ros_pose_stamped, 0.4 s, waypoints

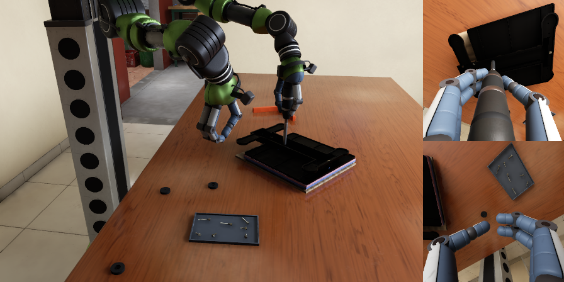R 316 -425 170, -3 -4 -100, -65 -76 5, 10, tips 0 -14 129, 12 13 131, -12 13 131. L 518 -177 151, -1 0 -100, 33 -94 0, 20, tips 0 19 145, 12 -18 146, -12 -18 145. Base. Camera 303 -1160 511, -1 91 -42, 100 1 -2
right_pose: {position: {x: 0.3160, y: -0.4253, z: 0.1705}, orientation: {x: 0.938, y: -0.346, z: -0.007, w: 0.024}}
right_gripper: {position: 0.0097}
right_thumb: {thumb_x: 0.0000, thumb_y: -0.0141, thumb_z: 0.1293}
right_index: {index_x: 0.0115, index_y: 0.0126, index_z: 0.1306}
right_middle: {middle_x: -0.0115, middle_y: 0.0126, middle_z: 0.1308}
left_pose: {position: {x: 0.5178, y: -0.1771, z: 0.1507}, orientation: {x: -0.986, y: -0.170, z: 0.005, w: 0.002}}
left_gripper: {position: 0.0202}
left_thumb: {thumb_x: 0.0000, thumb_y: 0.0193, thumb_z: 0.1445}
left_index: {index_x: 0.0115, index_y: -0.0176, index_z: 0.1456}
left_middle: {middle_x: -0.0115, middle_y: -0.0183, middle_z: 0.1455}
base: {forward: 0.0000, left: 0.0000, turn_left: 0.000}

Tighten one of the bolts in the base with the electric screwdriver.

right_pose: {position: {x: 0.3160, y: -0.4254, z: 0.1704}, orientation: {x: 0.938, y: -0.346, z: -0.007, w: 0.025}}
right_gripper: {position: 0.0098}
right_thumb: {thumb_x: 0.0000, thumb_y: -0.0142, thumb_z: 0.1293}
right_index: {index_x: 0.0115, index_y: 0.0128, index_z: 0.1305}
right_middle: {middle_x: -0.0115, middle_y: 0.0127, middle_z: 0.1307}
left_pose: {position: {x: 0.5168, y: -0.1762, z: 0.1438}, orientation: {x: -0.985, y: -0.170, z: 0.005, w: 0.002}}
left_gripper: {position: 0.0053}
left_thumb: {thumb_x: 0.0000, thumb_y: -0.0117, thumb_z: 0.1285}
left_index: {index_x: 0.0115, index_y: 0.0067, index_z: 0.1349}
left_middle: {middle_x: -0.0115, middle_y: 0.0063, middle_z: 0.1338}
base: {forward: 0.0000, left: 0.0001, turn_left: 0.000}
